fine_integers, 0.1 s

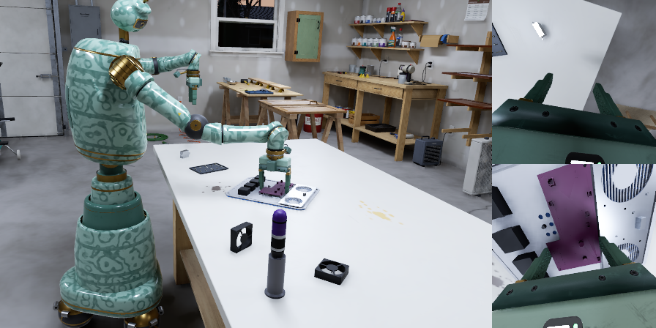R 581 -452 26, 2 -3 -100, 74 -67 3, 90. L 409 267 254, 0 0 -100, 0 100 0, 78. Base. Camera -3 -1827 557, 31 91 -28, 95 -31 4
58095,-45160,2608,28409,12533,46,9031,40941,26676,25425,9,-31380,-60,7761,0,0,0

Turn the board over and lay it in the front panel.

58047,-45145,2367,28407,12534,33,10531,40957,26672,25423,10,-31375,-62,7761,-9,16,2
